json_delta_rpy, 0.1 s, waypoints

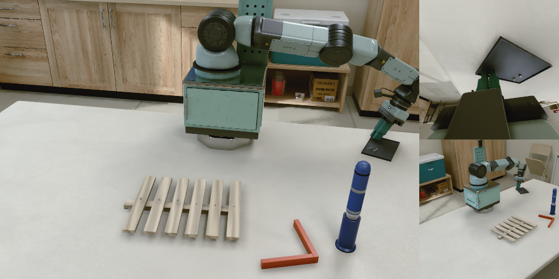R -76 533 20, 12 -41 -90, 96 27 0, 6. Camera 1276 149 682, -87 -14 -47, -16 99 1

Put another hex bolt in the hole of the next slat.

{"arm": {"position": {"x": -0.2, "y": -0.1, "z": 0.1}, "rotation": {"roll": -0.2, "pitch": 0.0, "yaw": -0.1}, "grip": 0.00}}
